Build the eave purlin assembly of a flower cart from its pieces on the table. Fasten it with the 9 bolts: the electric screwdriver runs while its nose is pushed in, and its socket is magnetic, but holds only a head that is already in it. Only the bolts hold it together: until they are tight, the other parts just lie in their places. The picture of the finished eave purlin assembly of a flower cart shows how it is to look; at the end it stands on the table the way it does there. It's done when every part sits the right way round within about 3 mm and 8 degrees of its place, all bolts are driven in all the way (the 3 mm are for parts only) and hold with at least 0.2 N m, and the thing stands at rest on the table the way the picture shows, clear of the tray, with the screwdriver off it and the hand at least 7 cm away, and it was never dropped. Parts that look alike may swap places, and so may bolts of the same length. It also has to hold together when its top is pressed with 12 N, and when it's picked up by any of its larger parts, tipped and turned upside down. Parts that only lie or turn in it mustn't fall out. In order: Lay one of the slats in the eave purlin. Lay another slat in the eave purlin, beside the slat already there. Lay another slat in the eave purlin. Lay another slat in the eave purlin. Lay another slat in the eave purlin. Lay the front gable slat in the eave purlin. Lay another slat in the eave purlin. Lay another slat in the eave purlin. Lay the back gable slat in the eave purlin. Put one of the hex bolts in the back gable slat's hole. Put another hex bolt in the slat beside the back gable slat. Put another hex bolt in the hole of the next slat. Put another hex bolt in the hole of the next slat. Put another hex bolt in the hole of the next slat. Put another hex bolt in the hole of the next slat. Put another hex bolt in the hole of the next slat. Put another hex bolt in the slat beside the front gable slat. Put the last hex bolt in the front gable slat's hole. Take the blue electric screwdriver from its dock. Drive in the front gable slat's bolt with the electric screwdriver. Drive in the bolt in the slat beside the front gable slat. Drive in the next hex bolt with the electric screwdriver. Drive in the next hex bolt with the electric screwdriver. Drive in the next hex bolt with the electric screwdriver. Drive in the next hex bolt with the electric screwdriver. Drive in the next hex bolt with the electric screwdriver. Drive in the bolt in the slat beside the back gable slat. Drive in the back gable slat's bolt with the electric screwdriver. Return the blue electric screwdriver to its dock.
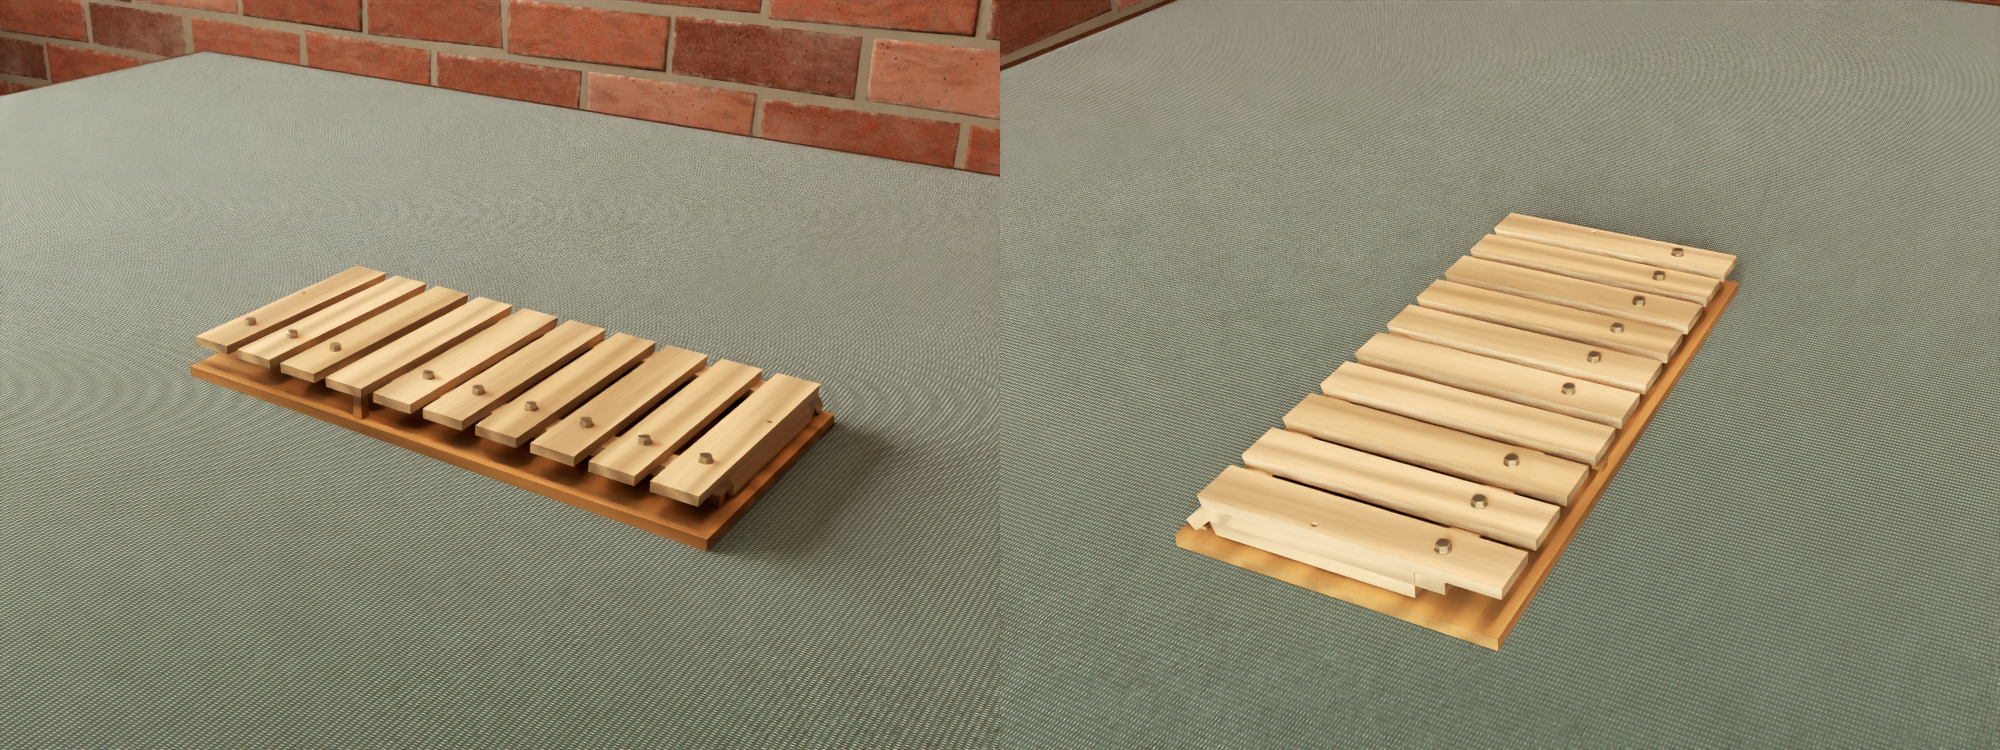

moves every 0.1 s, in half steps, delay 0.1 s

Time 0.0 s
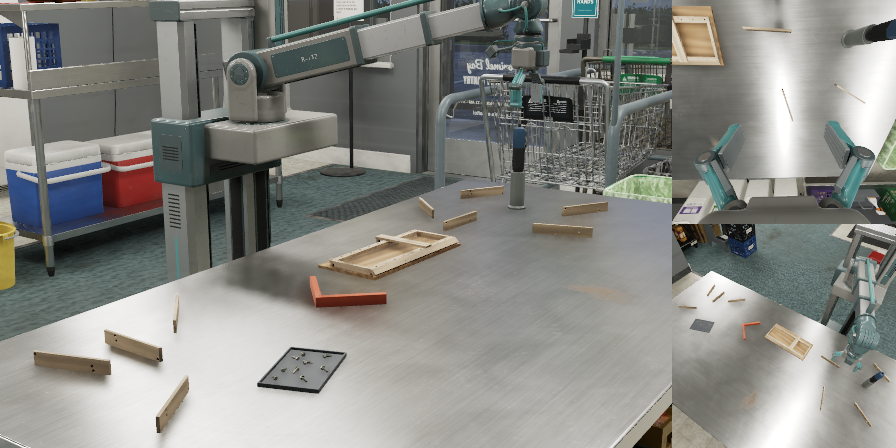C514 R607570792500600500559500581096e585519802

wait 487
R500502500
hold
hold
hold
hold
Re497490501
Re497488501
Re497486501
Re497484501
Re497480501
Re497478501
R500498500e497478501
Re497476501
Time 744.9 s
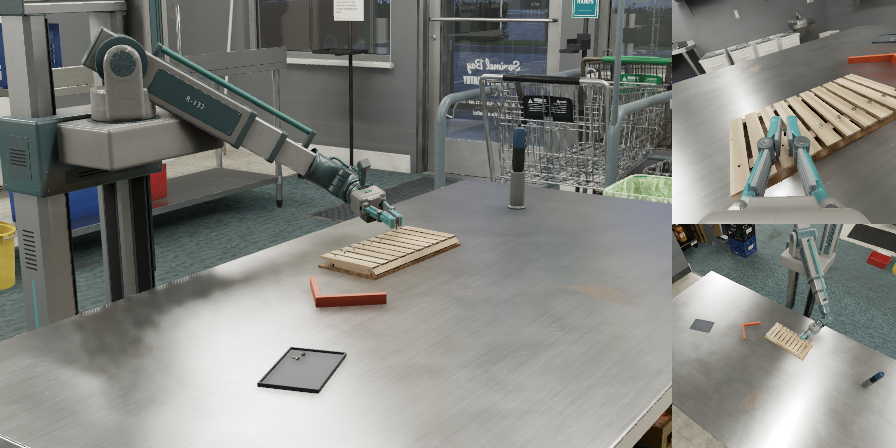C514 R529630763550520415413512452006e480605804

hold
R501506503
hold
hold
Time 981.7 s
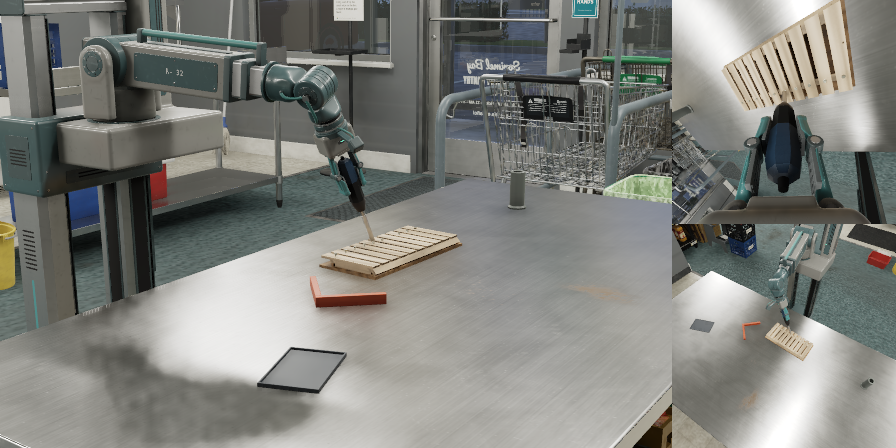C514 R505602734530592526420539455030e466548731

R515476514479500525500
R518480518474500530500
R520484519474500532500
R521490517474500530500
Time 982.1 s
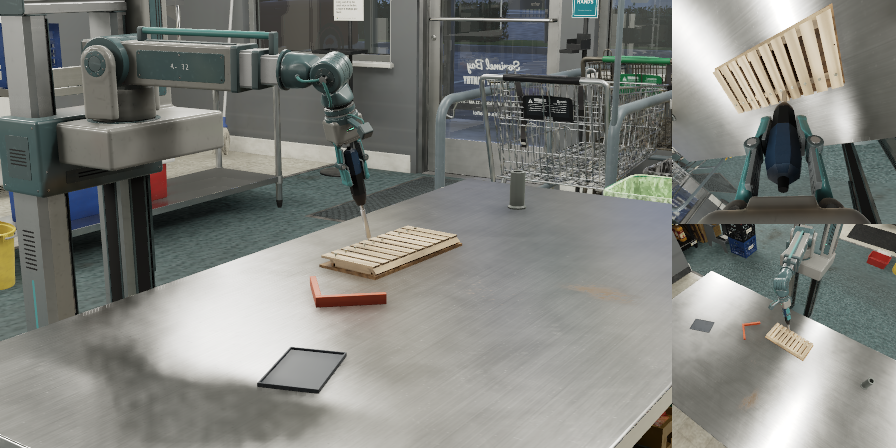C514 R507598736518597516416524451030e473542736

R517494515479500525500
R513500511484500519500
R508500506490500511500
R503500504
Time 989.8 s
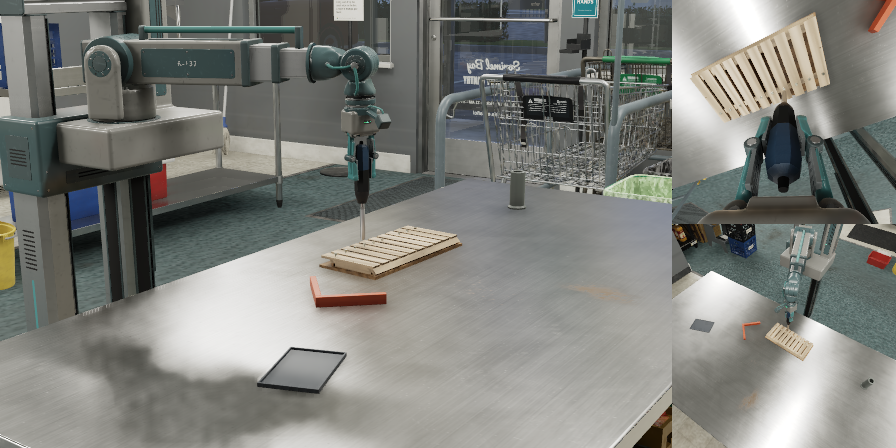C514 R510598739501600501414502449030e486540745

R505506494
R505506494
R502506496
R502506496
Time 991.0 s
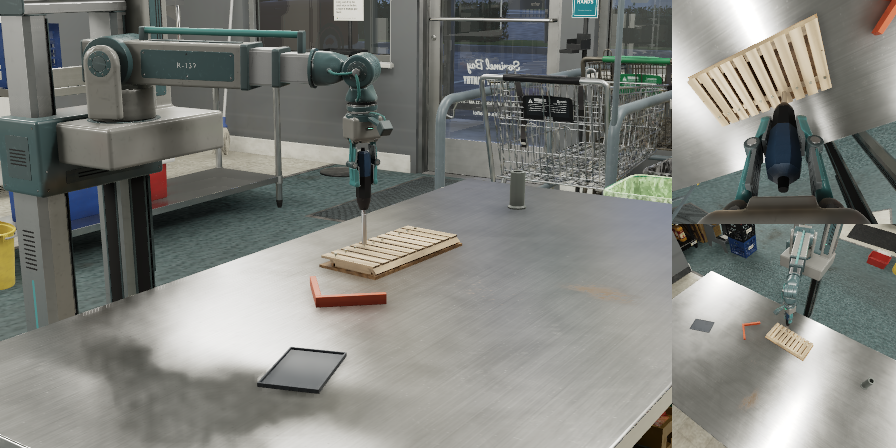C514 R511601738501600501414502449030e487543744

R502510501
R500512500
hold
hold
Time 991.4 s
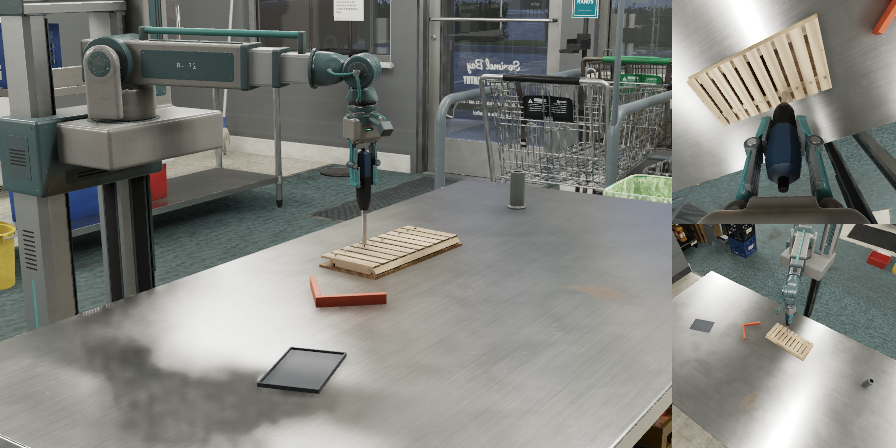C514 R511601738501600501414502449030e487543744

hold
R500512500
hold
hold
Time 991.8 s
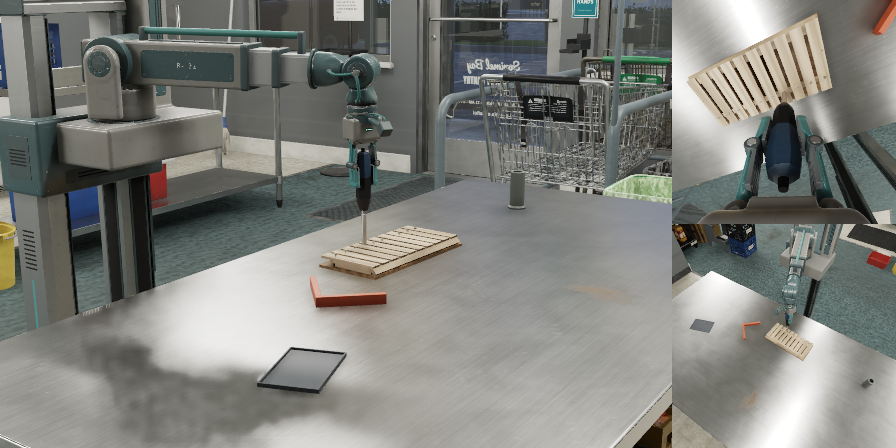C514 R511601738501600501414502449030e487544744

hold
hold
hold
R502512501
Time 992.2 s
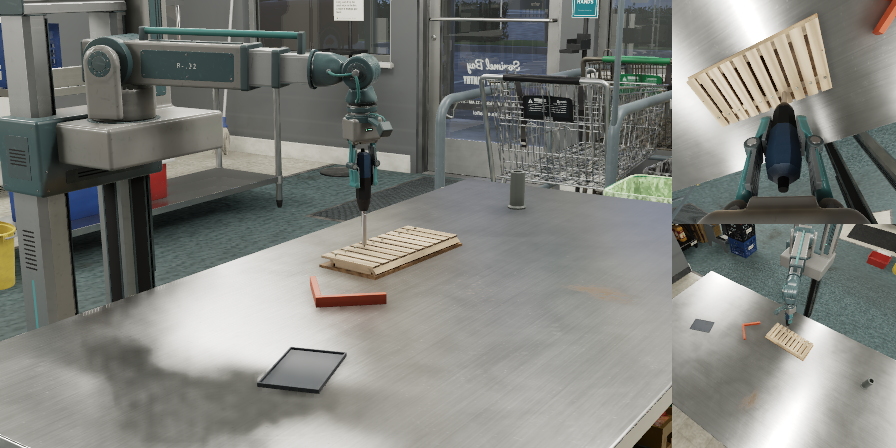C514 R511601738501600501414502449030e487544744

hold
hold
R500512500
R498514499
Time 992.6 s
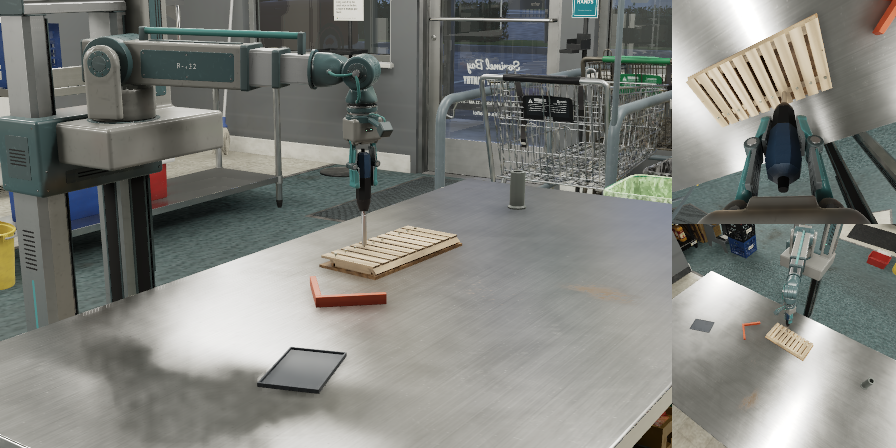C514 R511602738501600501414502449030e487544744

hold
hold
hold
hold
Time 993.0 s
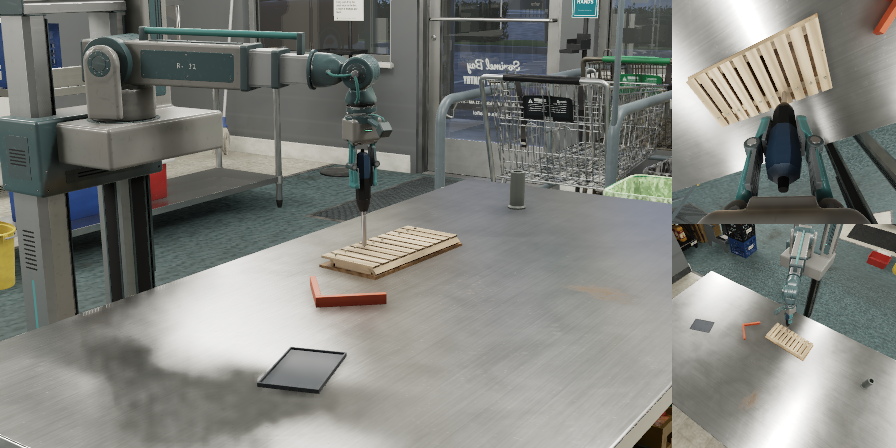C514 R511602738502600501414502449030e486544744

R500514500
hold
hold
hold
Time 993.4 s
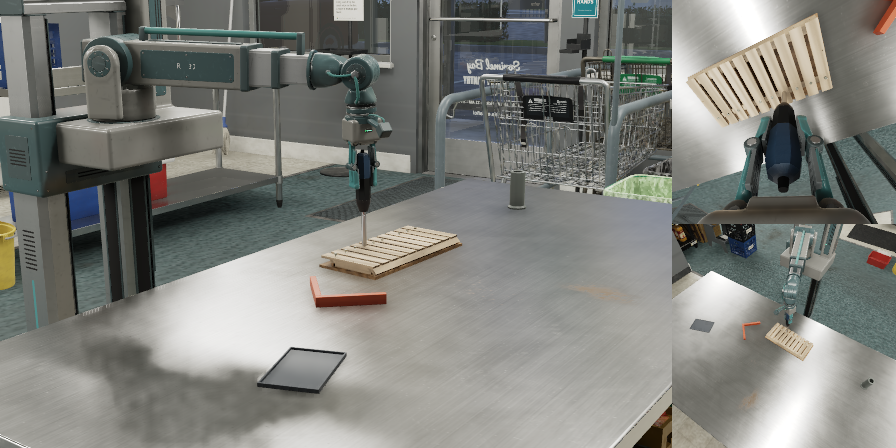C514 R511602738502600501414502449030e486544744

R501514498
hold
hold
hold
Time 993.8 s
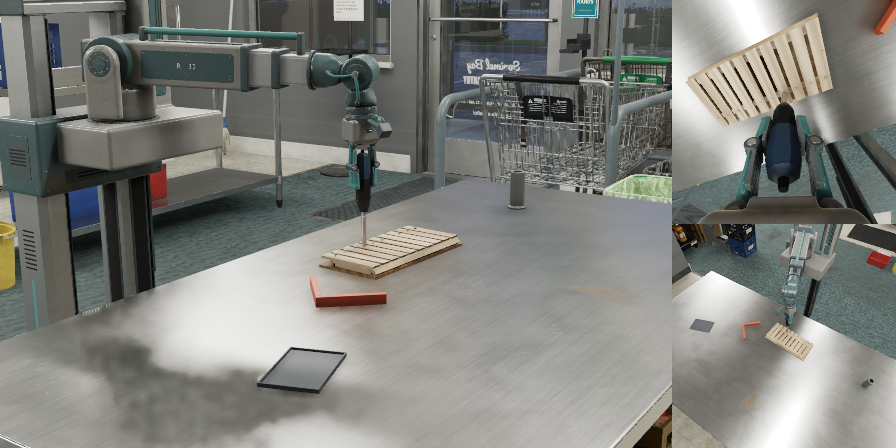C514 R511602738502600501414502449030e486544744

hold
hold
hold
hold
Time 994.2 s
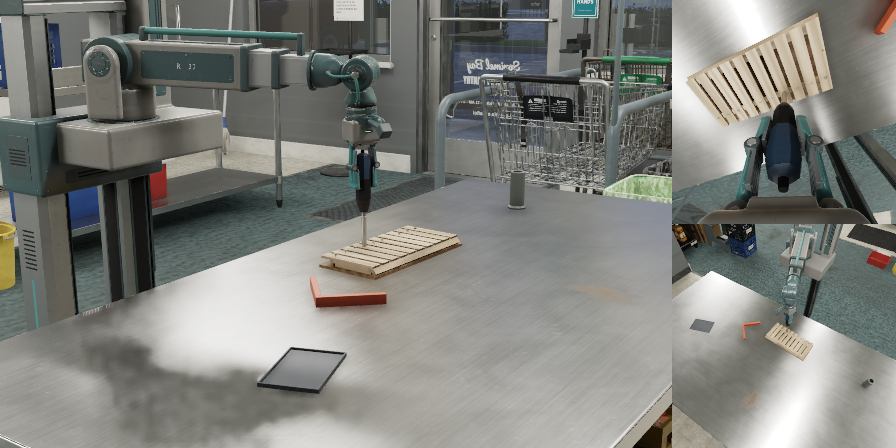C514 R511602738502600501414502449030e486544744

hold
hold
hold
hold
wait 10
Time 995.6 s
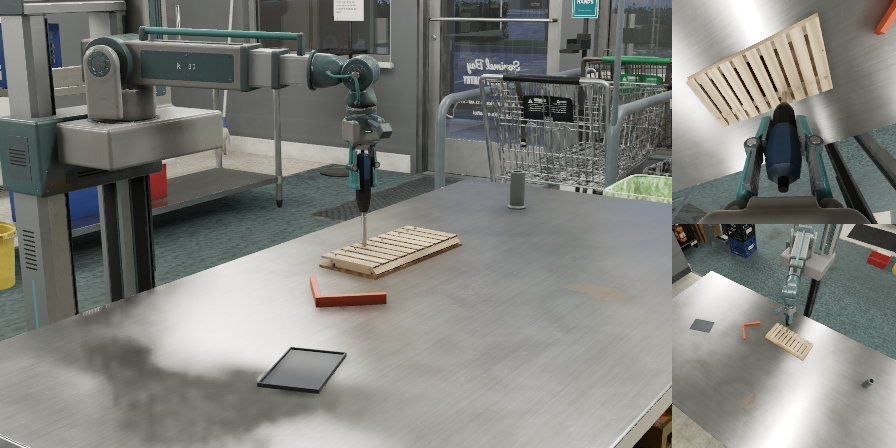C514 R511602738502600502414502449030e486544744

hold
hold
hold
hold
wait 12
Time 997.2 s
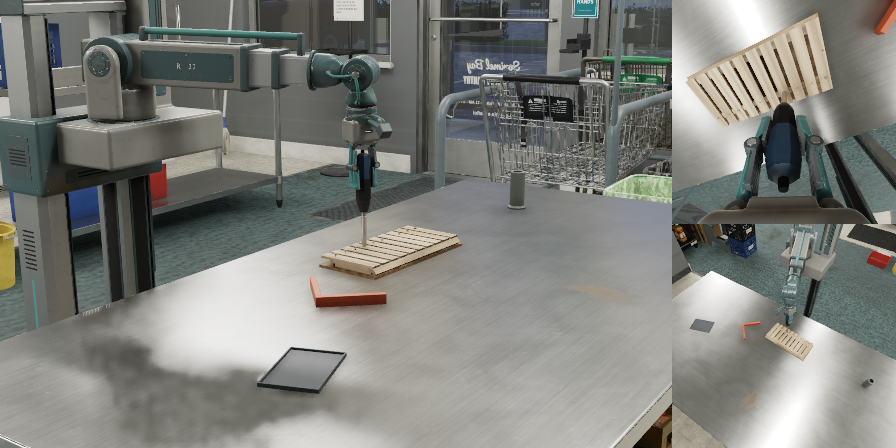C514 R511602738502600502414502449030e486544744

hold
hold
hold
hold
R500510500
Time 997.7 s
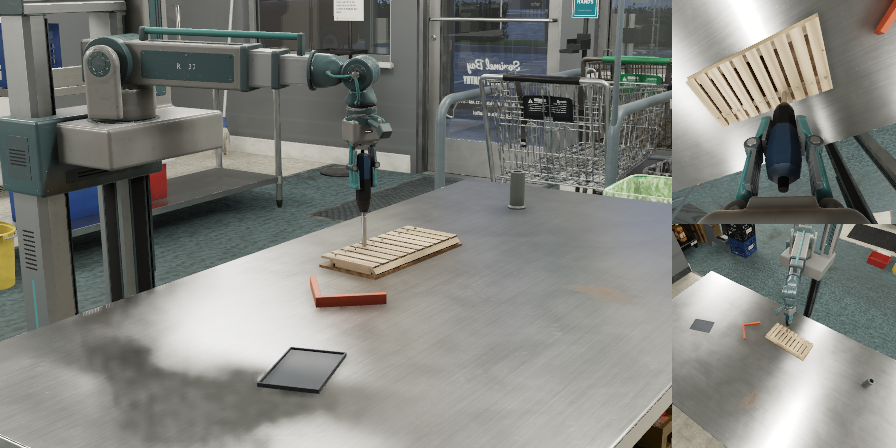C514 R511602738502600502414502449030e486544744

R499502497500500500500
R494496495503500495500
R483494485511500487500
R474498476518500477500
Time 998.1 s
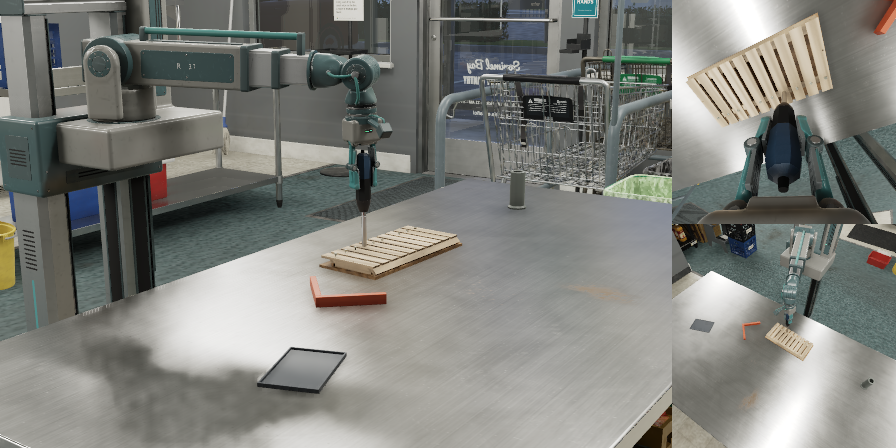C514 R511602738502600502414503449030e486544743

R464506469526500470500
R459510465527502467500
R459514465527502467500
R465516467526502468500
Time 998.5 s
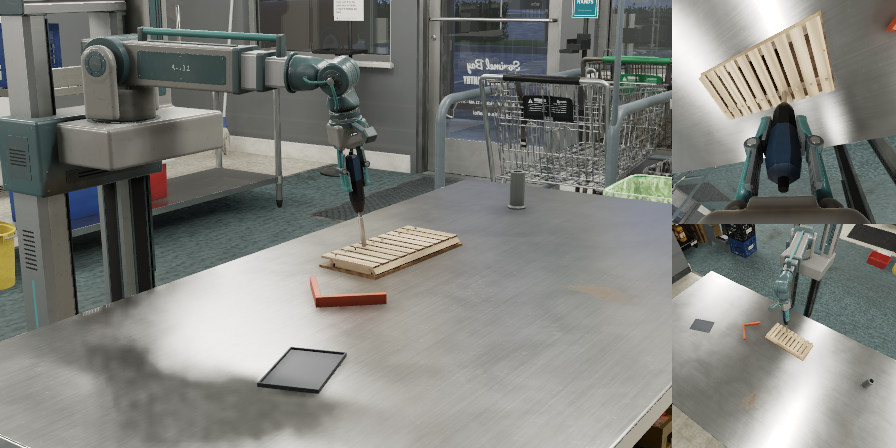C514 R506602733516598514416521450030e474545735

R473514473521500475500
R482510482513500482500
R491502491
R496492498
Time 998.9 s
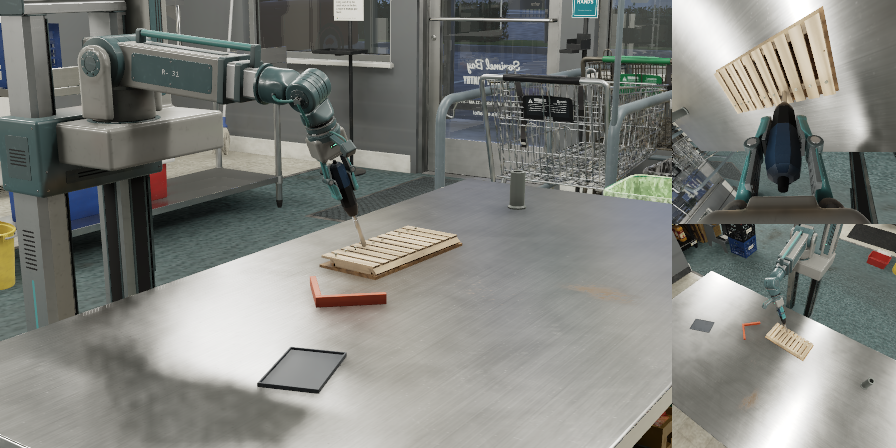C514 R500604729531591527420540455030e462549726

R502482501497500501500
R504474502493500505500
R508472506487500514500
R513472511481500522500
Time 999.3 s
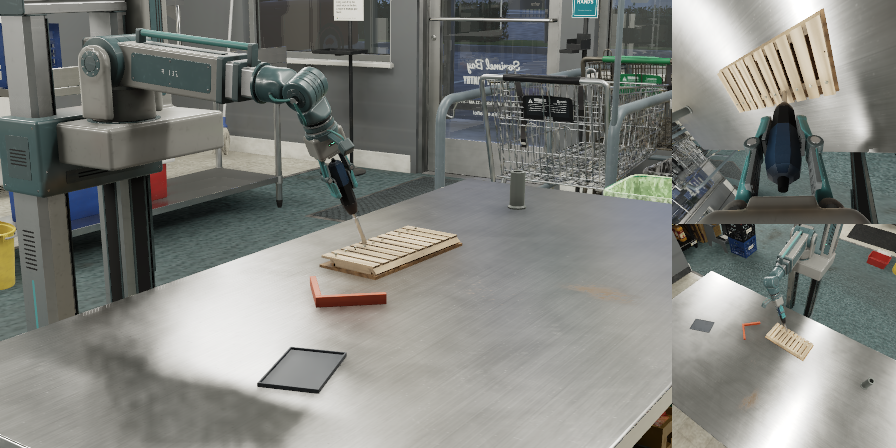C514 R500602728531591526421540455030e461548726

R516476517477500529500
R519480520474500532500
R519486520474500532500
R520492519474502530500
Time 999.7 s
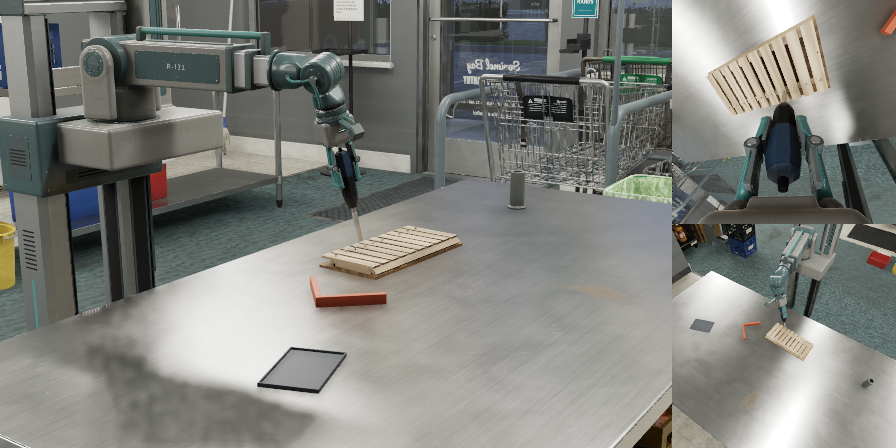C514 R502598730518597515416523451030e470542732

R516496512479502525500
R512500508484500519500
R506502505
hold
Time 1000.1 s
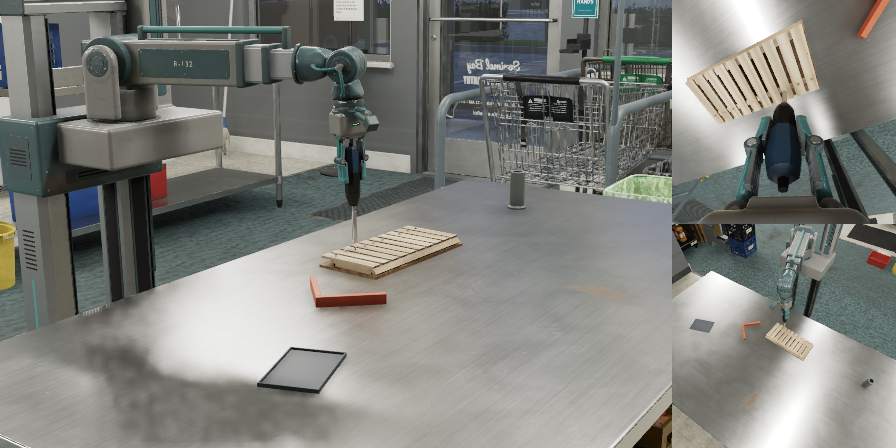C514 R505597733503600502414504450030e480540740

hold
hold
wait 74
R501500498
R503502495
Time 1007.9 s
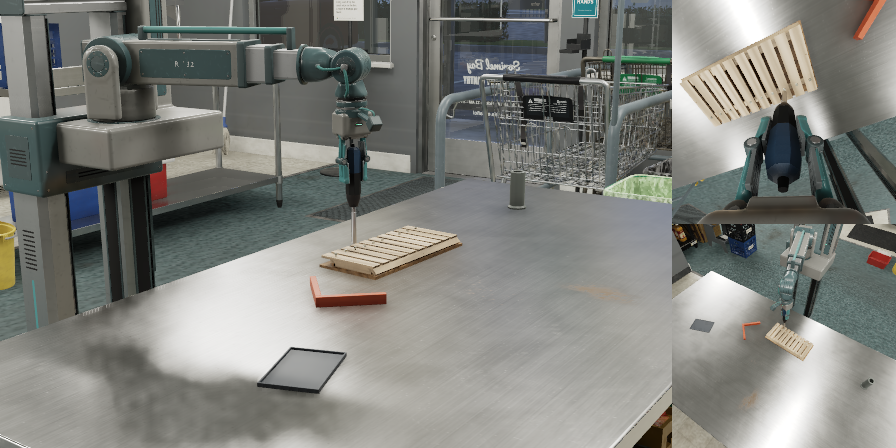C514 R506598733501600501414501449030e481541741

R503504495
R503502495
R501502498
R501504498
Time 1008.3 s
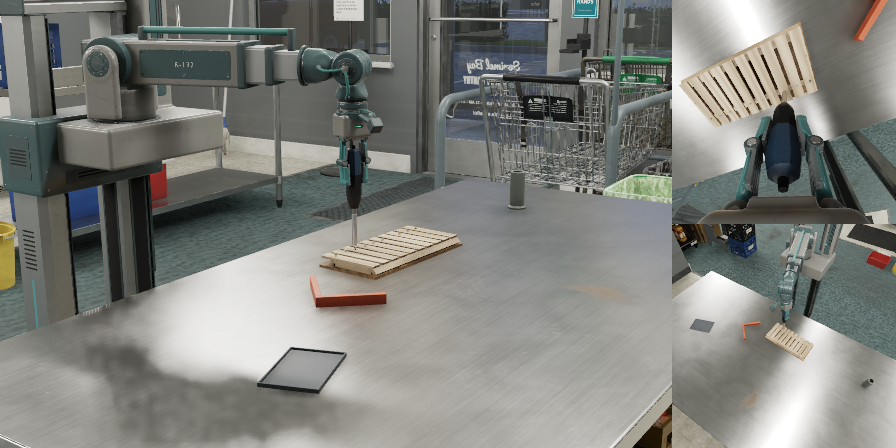C514 R506599732501600501414501449030e482541740

R503506499
R503508499
R501508498
R499512497
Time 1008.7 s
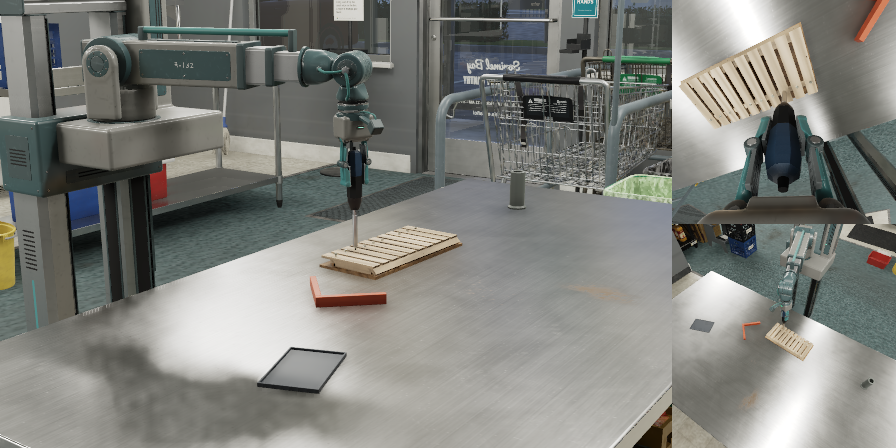C514 R506599732501600501414501449030e482542740

R498514499
R500516500
hold
R500510500
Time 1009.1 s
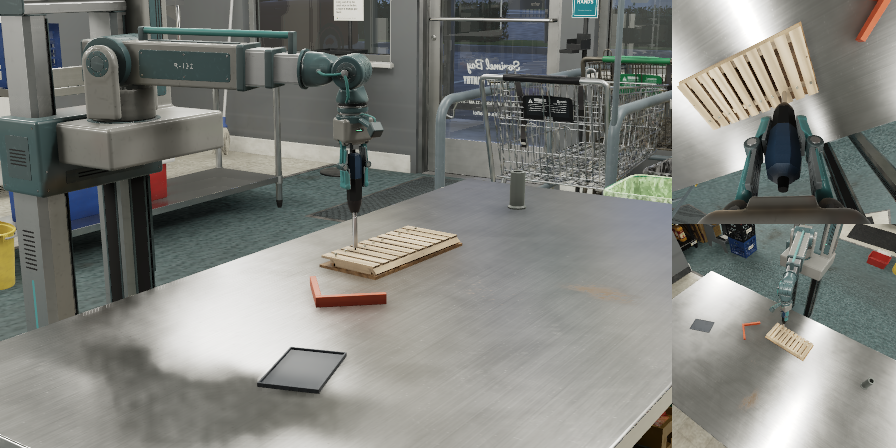C514 R506601732501600501414502449030e482543740

hold
R498510499
hold
R499510502
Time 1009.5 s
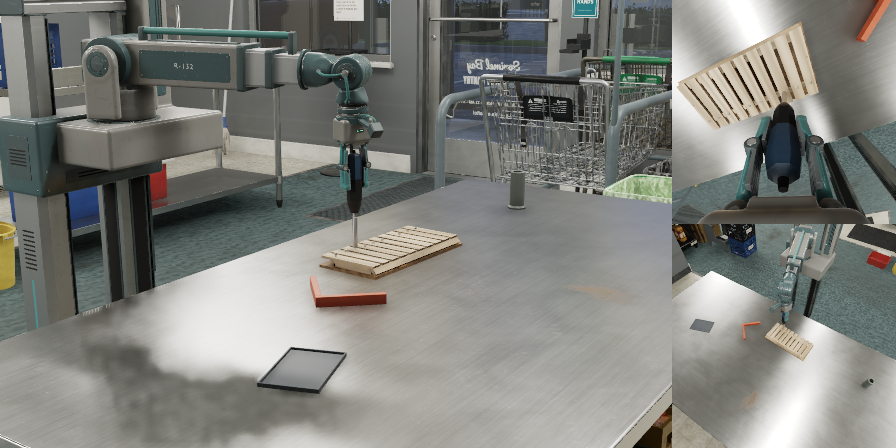C514 R506601732501600501414502449030e482543740

hold
hold
hold
hold
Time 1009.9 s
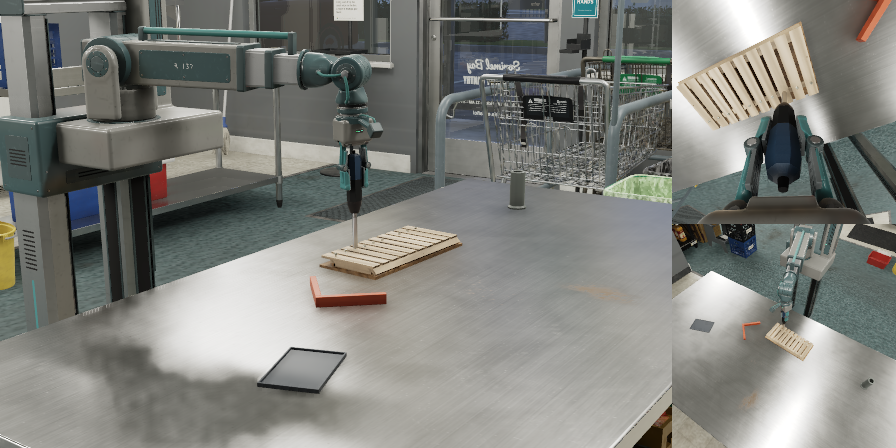C514 R506601732502600500414502449030e482543740

R501510503
hold
hold
R500510500
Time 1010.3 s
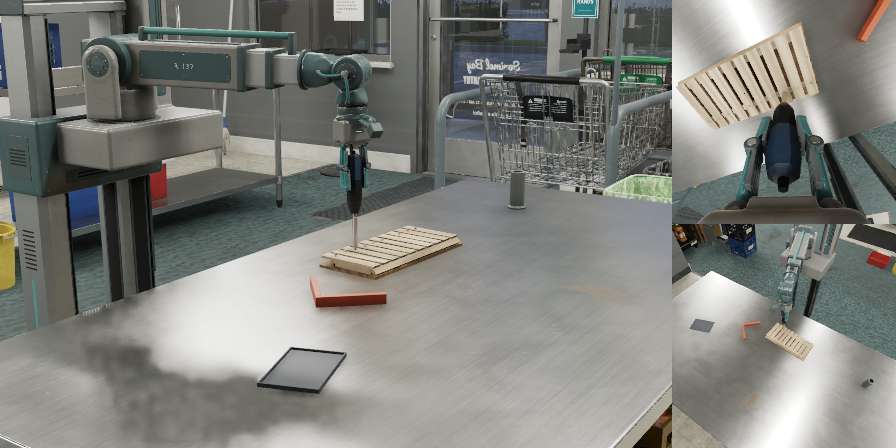C514 R506601732501600500414501449030e482544740

hold
R501510498
hold
R500510500
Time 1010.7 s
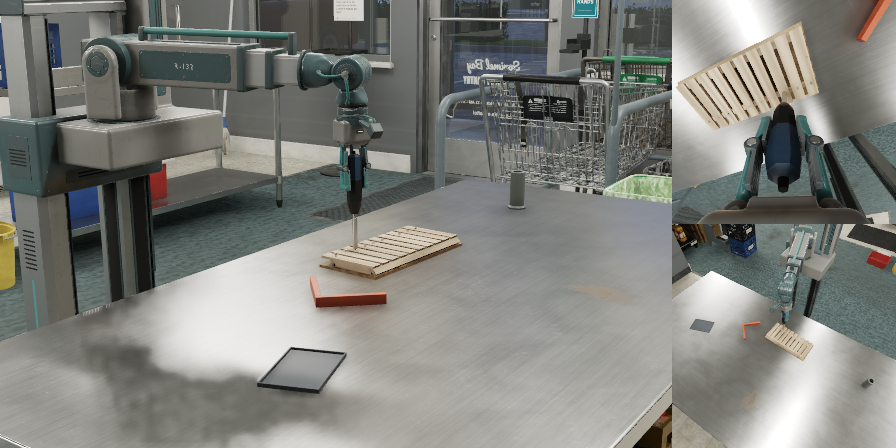C514 R506602732501600501414501449030e482544740

hold
R500512500
hold
hold
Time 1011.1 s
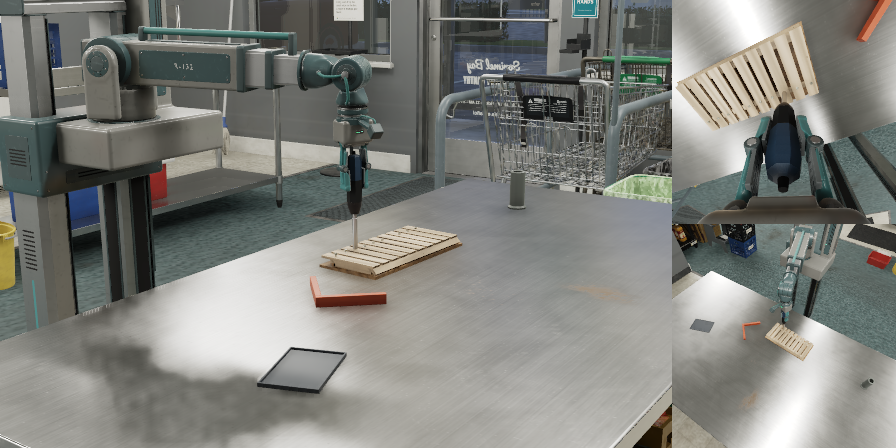C514 R506602732501600501414501449030e482544740

hold
R500512500
hold
hold
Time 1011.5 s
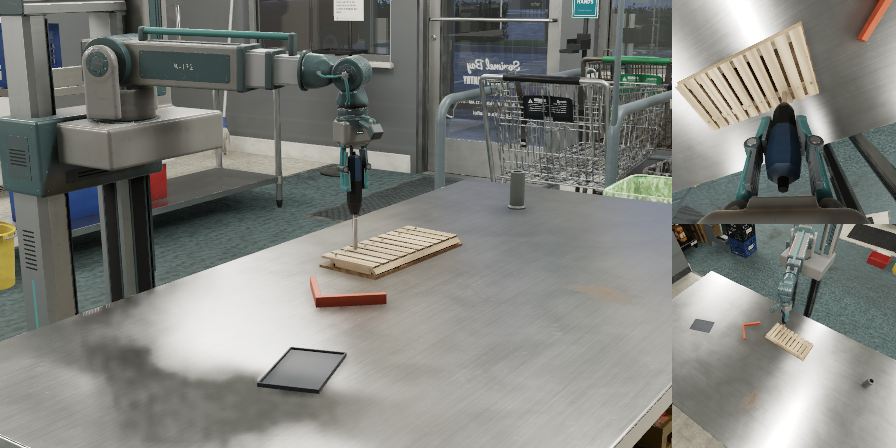C514 R506602732501600501414501449030e482544740

hold
hold
hold
hold
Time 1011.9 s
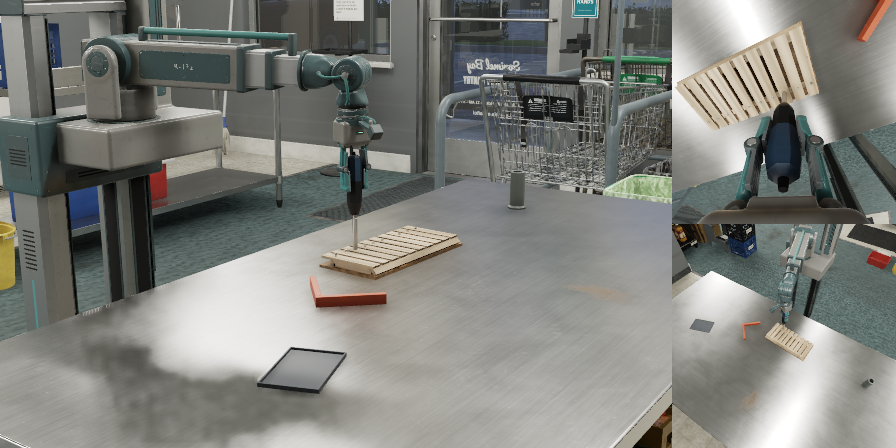C514 R506602732501600501414502449030e482544740

R502510501
hold
hold
hold
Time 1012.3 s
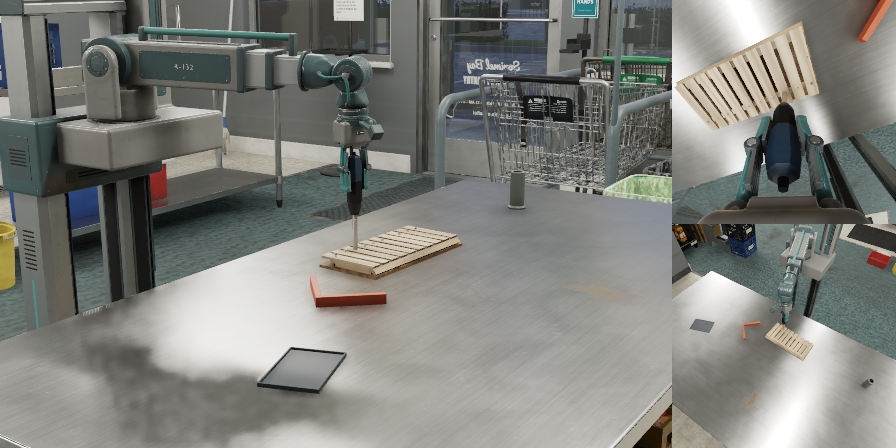C514 R506602732501600500414501448030e482544740

hold
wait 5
R500508500
R497500496503500499500
R492494494505500494500
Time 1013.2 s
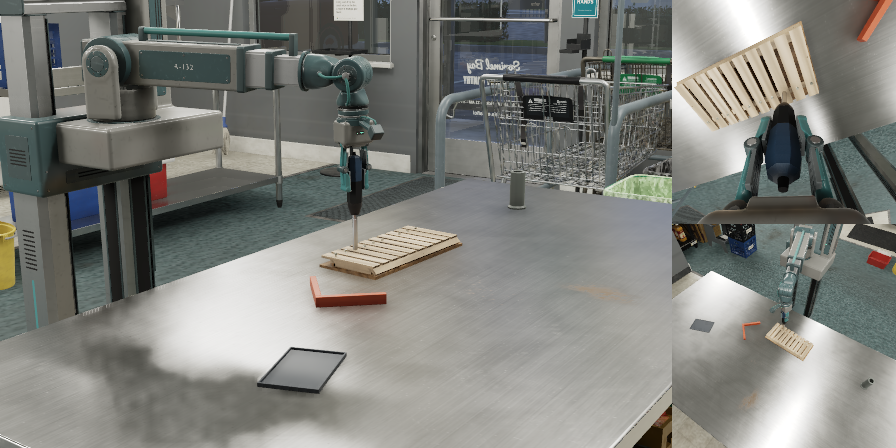C514 R506602732501600501414501449030e482544740

R481494484513500486500
R469498476520500477500
R458506466527502471500
R456510463529502467500
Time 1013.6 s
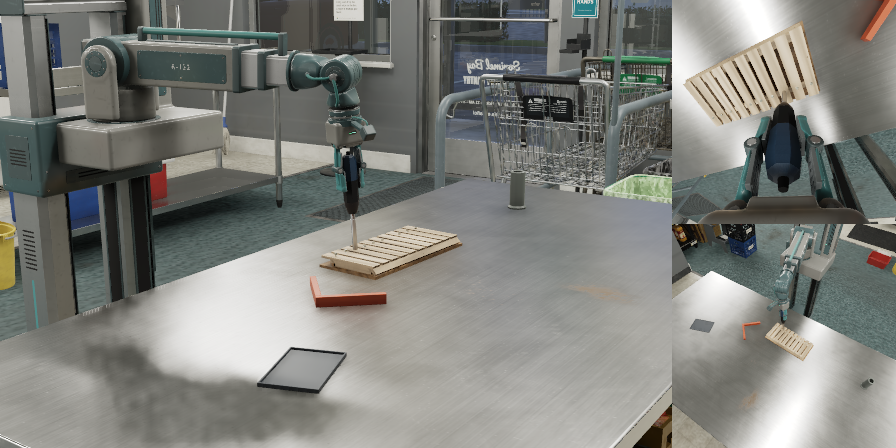C514 R503601729509599508415512449030e477544736

R457512461529502467500
R461514466526500470500
R471512473519500478500
R482508482513500486500
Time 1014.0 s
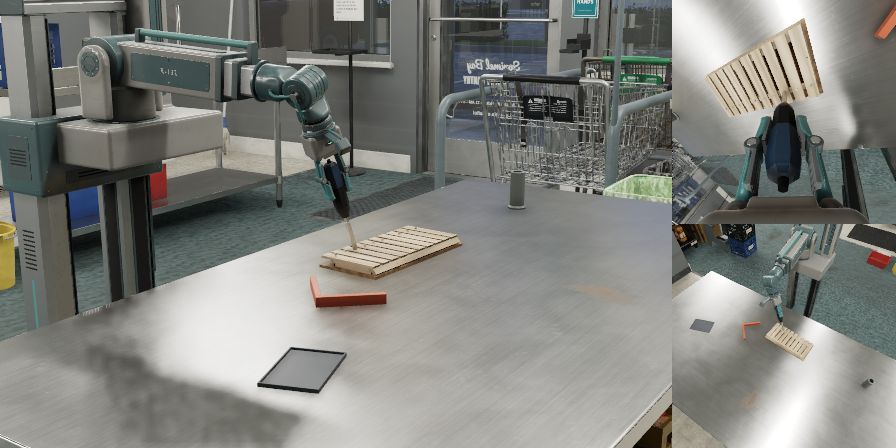C514 R496603724528593524419536454030e461547724

R491498491
R497490496501500498500
R502480501496500503500
R505474504492500507500
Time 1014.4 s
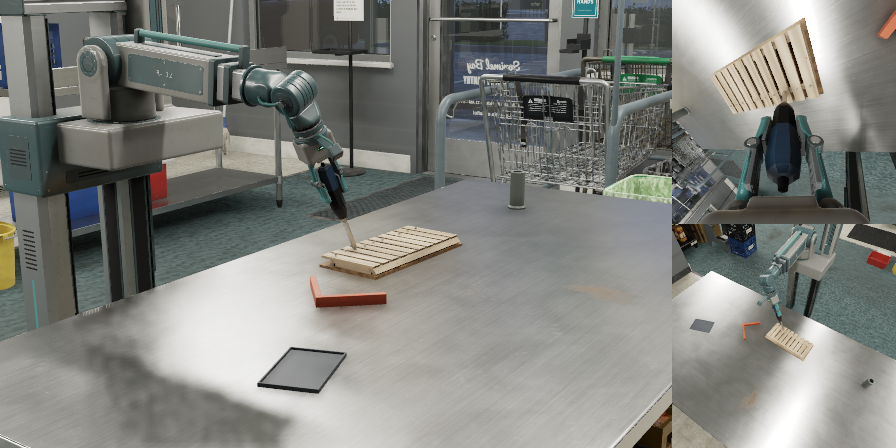C514 R495603722531591528420541455030e457549720

R511472510486500515500
R514472513481500522500
R519478516475500528500
R521482517474500532500
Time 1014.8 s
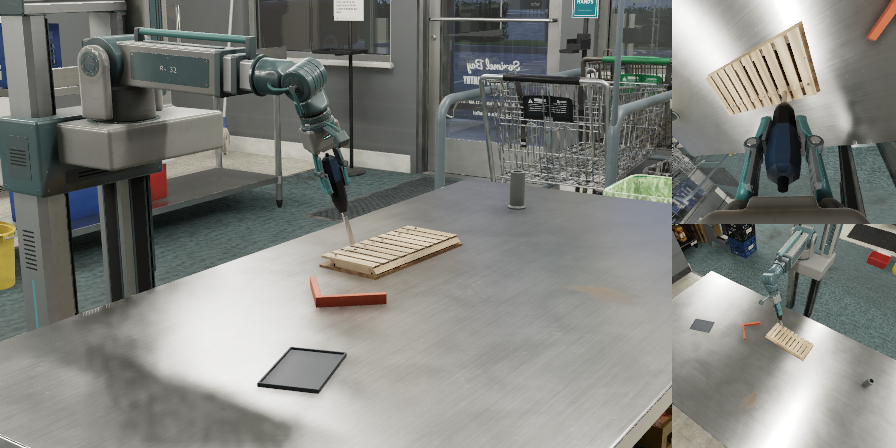C514 R496599723523595520417530453030e461545724

R521488517474500532500
R516492517475500528500
R514496513481500522500
R509502509486500515500
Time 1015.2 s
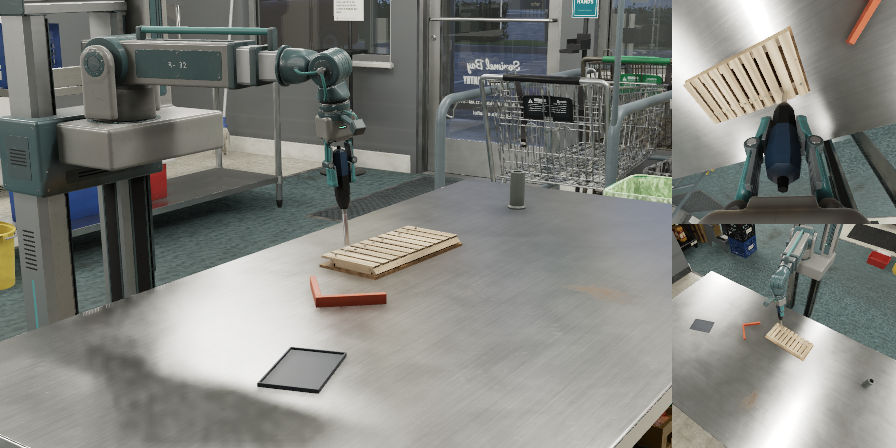C514 R500597726507600506414509450030e472541732

R506502505491500509500
hold
hold
hold
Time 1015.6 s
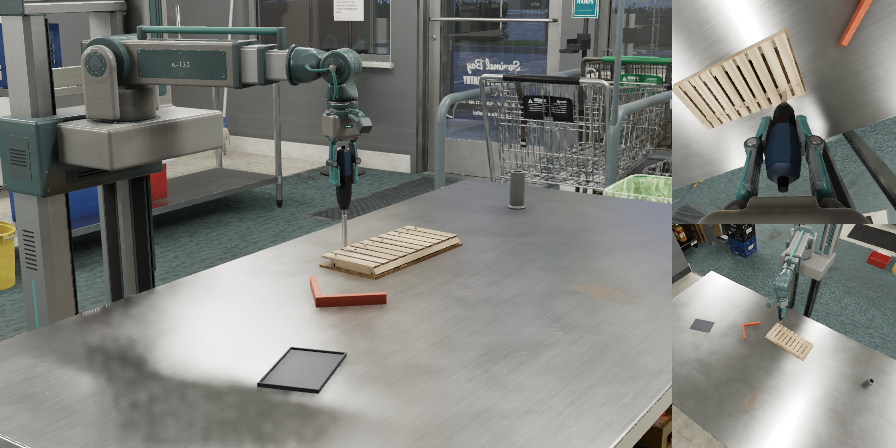C514 R501598727501600501414501449030e477541736

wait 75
R501500498
R502502496
R503504495
R503502495
R502502496
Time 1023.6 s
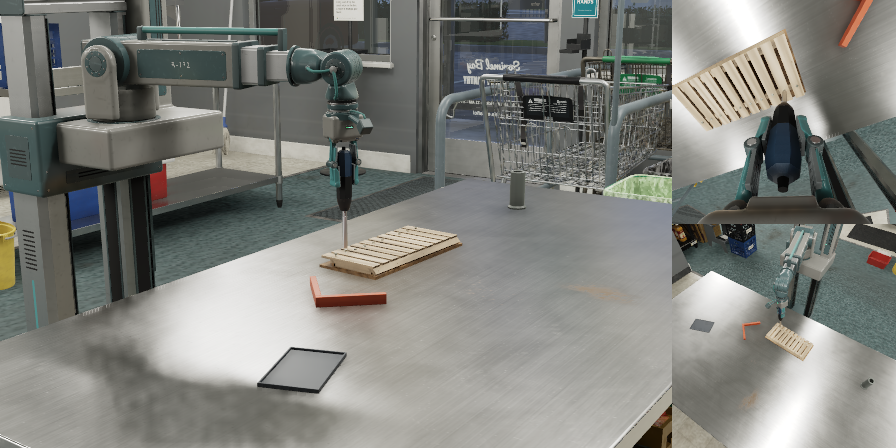C514 R501598726501600501414501449030e477541735

R501504498
R501506498
R500508500
R500510500
